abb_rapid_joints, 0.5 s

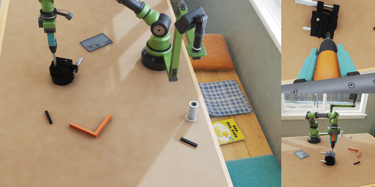R joints 21 55 79 60 -96 122 -4, 505 104 237, 0 1 -100, 0 100 1, 36. Camera 364 1585 1354, -13 -70 -70, -99 14 4
MoveAbsJ [21.2,54.9,79.2,59.5,-96.1,121.8,-4.4], vmax, fine, tool0;
g_MoveTo 35.8;

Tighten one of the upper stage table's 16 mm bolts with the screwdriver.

MoveAbsJ [20.8,54.9,78.5,59.3,-96.3,122.3,-4.7], vmax, fine, tool0;
g_MoveTo 0.0;
